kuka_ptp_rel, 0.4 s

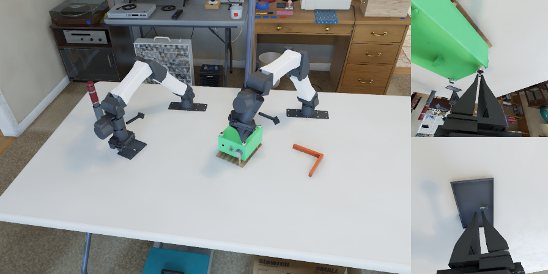R joints -24 42 68 70 90 -9, 426 -471 29, 0 0 -100, 25 97 0, 10. L joints 33 35 57 68 73 -40, 440 22 130, 11 -43 -90, 97 24 0, 6. Camera 1448 96 979, -75 -17 -64, -18 98 -5

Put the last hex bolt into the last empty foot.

R: PTP_REL {A1 -2.77, A2 -0.23, A3 0.75, A4 -0.77, A5 0.10, A6 24.87}
L: GRIP(3.6)
